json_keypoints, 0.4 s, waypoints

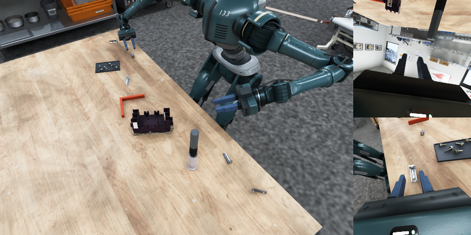R 351 -509 803, 21 84 -50, 97 -25 0, 36. L 413 390 1060, 83 -49 -26, 51 86 0, 28. Base. Camera 855 801 1654, -36 -56 -75, -83 55 0
{"right": {"points": [325.5, -609.8, 862.6, 323.9, -502.1, 802.6, 378.5, -516.1, 802.5]}, "left": {"points": [313.3, 449.1, 1090.7, 425.4, 410.9, 1060.1, 401.1, 369.6, 1060.1]}, "base": [0.0, 0.0, 0.000]}

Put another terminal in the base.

{"right": {"points": [329.7, -598.8, 835.8, 328.1, -491.1, 775.9, 382.7, -505.0, 776.0]}, "left": {"points": [313.3, 448.2, 1091.2, 425.5, 410.5, 1060.1, 401.3, 369.1, 1060.1]}, "base": [0.0, 0.2, 0.000]}
